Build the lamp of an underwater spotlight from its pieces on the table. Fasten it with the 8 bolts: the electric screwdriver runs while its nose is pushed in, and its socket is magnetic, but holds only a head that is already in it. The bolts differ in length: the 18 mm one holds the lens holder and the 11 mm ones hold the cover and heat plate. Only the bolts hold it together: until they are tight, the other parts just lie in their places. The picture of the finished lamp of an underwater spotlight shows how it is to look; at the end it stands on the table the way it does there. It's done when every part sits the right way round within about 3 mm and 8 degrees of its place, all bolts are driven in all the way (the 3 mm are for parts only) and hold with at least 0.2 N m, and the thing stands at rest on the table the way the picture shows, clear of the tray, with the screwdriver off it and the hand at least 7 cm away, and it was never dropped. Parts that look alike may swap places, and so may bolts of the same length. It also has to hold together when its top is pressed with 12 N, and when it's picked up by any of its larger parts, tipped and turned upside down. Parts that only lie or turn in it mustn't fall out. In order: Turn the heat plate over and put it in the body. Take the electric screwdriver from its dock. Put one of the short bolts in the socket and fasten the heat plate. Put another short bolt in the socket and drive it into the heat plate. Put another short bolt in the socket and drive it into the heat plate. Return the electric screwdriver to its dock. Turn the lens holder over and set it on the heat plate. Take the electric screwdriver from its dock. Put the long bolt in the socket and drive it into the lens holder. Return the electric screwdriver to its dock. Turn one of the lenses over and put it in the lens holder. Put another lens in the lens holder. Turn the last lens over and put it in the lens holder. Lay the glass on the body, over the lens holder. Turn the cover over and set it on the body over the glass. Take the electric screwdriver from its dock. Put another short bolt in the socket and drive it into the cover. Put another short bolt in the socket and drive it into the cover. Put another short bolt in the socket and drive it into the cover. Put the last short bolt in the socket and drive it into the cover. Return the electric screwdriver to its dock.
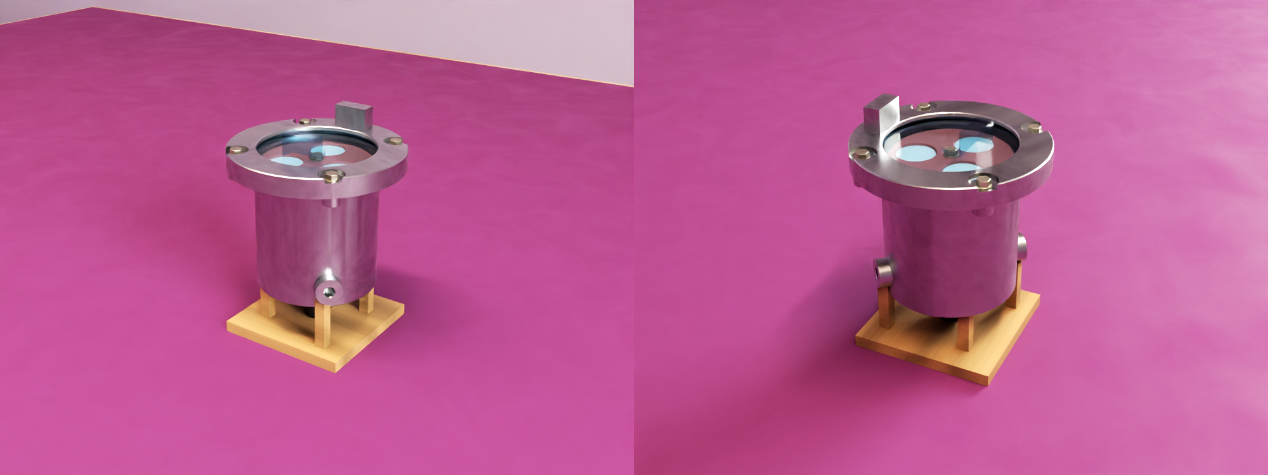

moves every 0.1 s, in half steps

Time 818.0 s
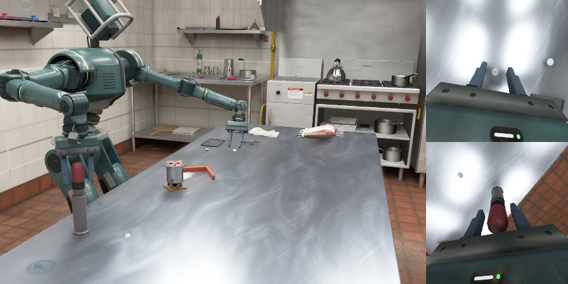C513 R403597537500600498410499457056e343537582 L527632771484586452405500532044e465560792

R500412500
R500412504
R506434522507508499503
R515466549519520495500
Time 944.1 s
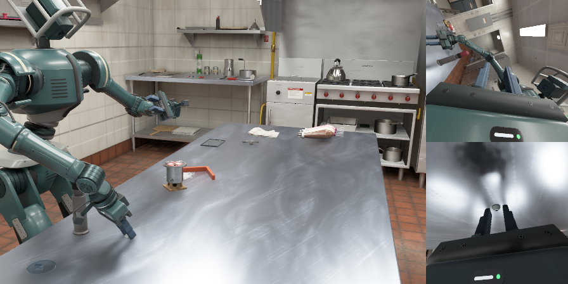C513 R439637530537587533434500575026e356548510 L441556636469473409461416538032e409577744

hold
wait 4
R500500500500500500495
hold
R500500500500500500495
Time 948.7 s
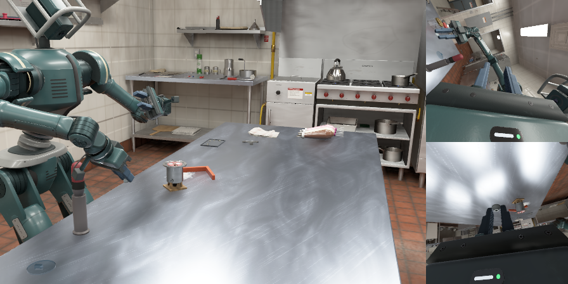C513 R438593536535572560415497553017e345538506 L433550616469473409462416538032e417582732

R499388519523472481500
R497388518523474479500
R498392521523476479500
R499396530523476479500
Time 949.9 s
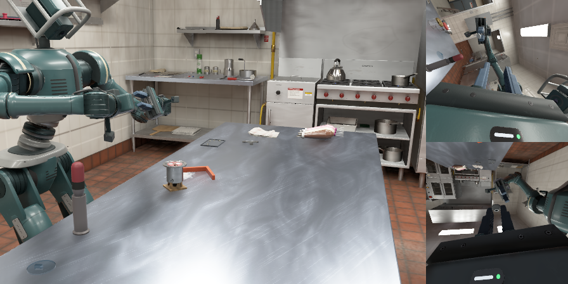C513 R434550573518515597405528514017e349541507 L433550616469473409462416538032e417582732

R485490608527488474500
R485492608527488474500
R484494605527490474500e538546519
R485496597524492477500
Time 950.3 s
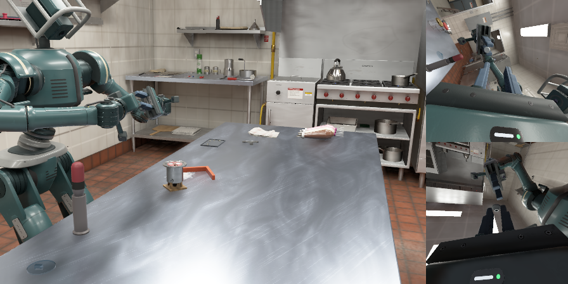C513 R430548596510493599410543512017e356550510 L433550616469473409462416538032e417582732

R490500584520494482500
R497502566514496486500
R504504543
R506506524
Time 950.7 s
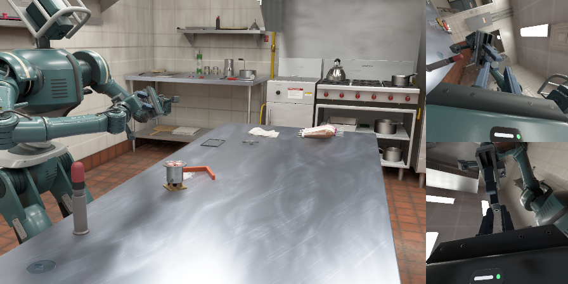C513 R429548610506481598415550514017e363558515 L433550616469473409462416538032e417582732

hold
R501502503
hold
hold
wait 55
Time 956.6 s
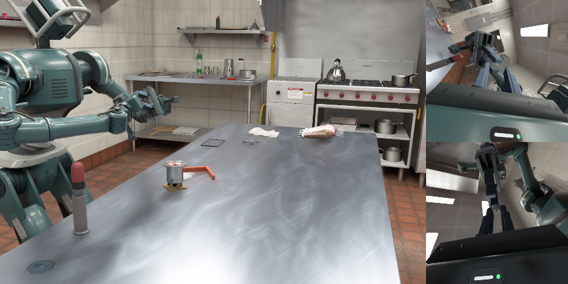C513 R430549612506482598415550514017e364558516 L433550616469473409462416538032e417582732

L498502495500500500495
L493506486
L489506478
L491502479
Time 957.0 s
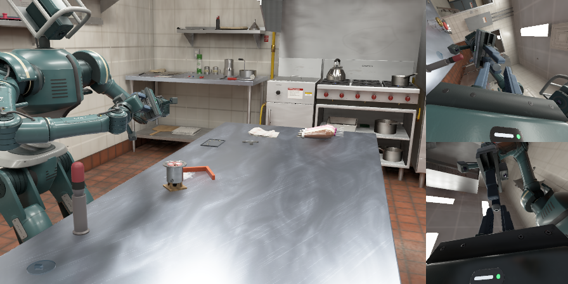C513 R430549612506482598415550514017e364558516 L431551613469473409462416538032e418583730

L494498487
L498500495
L498500499500500500496
L500500500
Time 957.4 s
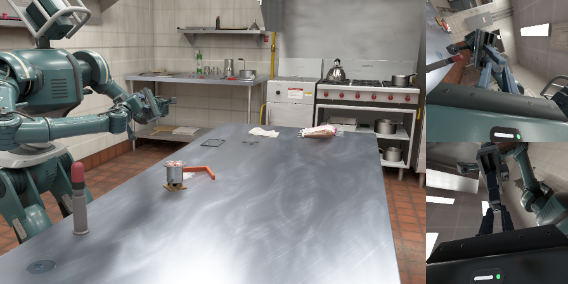C513 R430549612506482598415550514017e364558516 L431551611469473409462416538024e418583729

L500500500500500500495
hold
L500500500500500500495
hold
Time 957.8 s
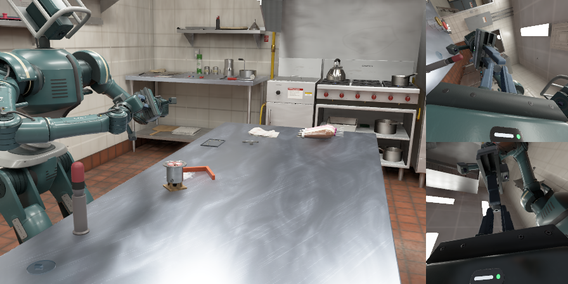C513 R430549612506482598415550514017e364558516 L431551611469473409462416538017e418583729

L500500500500500500495
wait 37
R500500500500500500515
R500500500500500500512
hold
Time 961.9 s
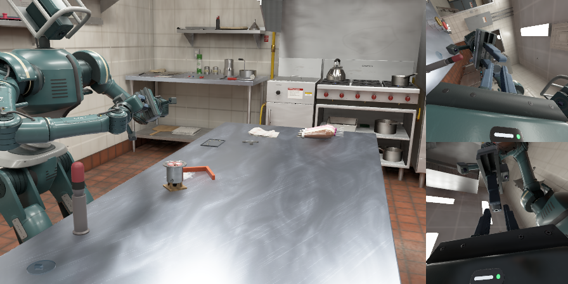C513 R430549612506482598415550514029e364558516 L431551611469473409462416538017e418583729

hold
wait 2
R498498495
R493494480
R485488457499500502500 L502502505
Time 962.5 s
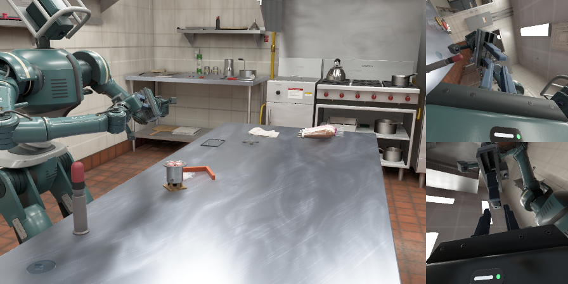C513 R429548609506482598414550514029e363558515 L431551612469473409462416538017e418583729

R477486433495498507500e453464473 L507506520
R470490415488498514504 L513516531506500496500
R468498403480496529500 L526536527524498484500
R468506401474496537500 L534554518542500470500
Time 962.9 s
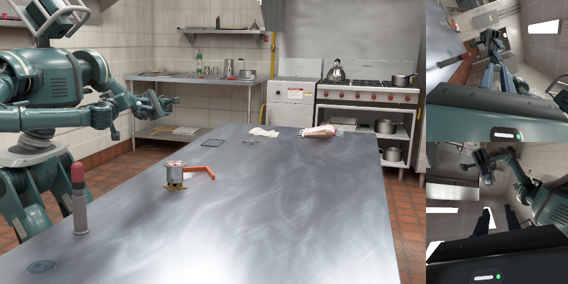C513 R423547591506493600408538508033e351549509 L435556617468486406455415528017e418579734

R470508397470498542500 L540566512556500462500
R469510399470500542500 L540572512562502458500
R469508395468502541500 L542572513565504457500
R470508393468506541500 L544570513564506459500
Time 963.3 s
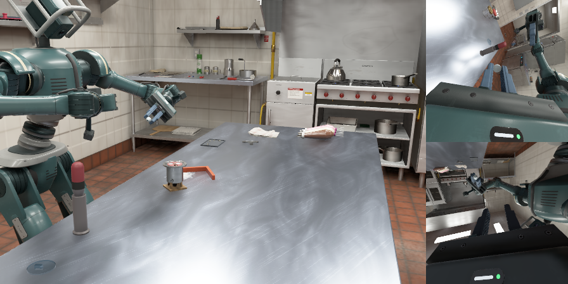C513 R416548569506517598401510504033e339540506 L443571619469537412431428494017e428562736

R470508391468508541500 L545570516564508459500
R471510396470510542500 L544570520563510461500
R471510396468512541500 L545568522565514461500
R472510398469514539500 L545564522564516463500
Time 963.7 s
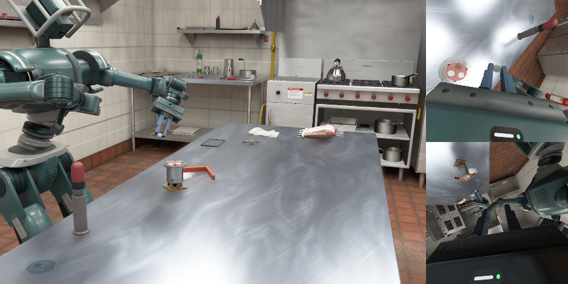C513 R410550547506540591403482514033e333536505 L452585623479579442413458475017e437553727

R473508395470516538500 L547562523566518464500
R471508394470518538505e496480500 L544560524567518467500
R469506395468522537500 L544558524566518470500
R467508399469522535500 L539554522557516475500
